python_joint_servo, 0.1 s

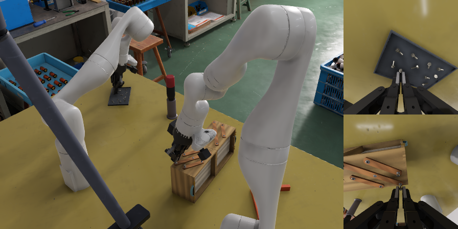R joints 23 21 -37 120 2 28 31, 253 33 166, -2 33 -94, -100 0 3, 6. L joints -7 67 54 69 -37 72 -105, 509 665 30, -26 9 -96, -32 -95 0, 3. Camera -348 -544 945, 57 56 -60, 68 -73 -4
right.servo_j([0.400, 0.363, -0.652, 2.099, 0.036, 0.481, 0.547])
right.gripper.move(0.006)
left.servo_j([-0.119, 1.167, 0.947, 1.209, -0.644, 1.261, -1.838])
left.gripper.move(0.003)

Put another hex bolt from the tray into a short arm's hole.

right.servo_j([0.412, 0.375, -0.641, 2.109, 0.045, 0.459, 0.539])
left.servo_j([-0.119, 1.169, 0.947, 1.209, -0.645, 1.260, -1.838])
left.gripper.move(0.004)
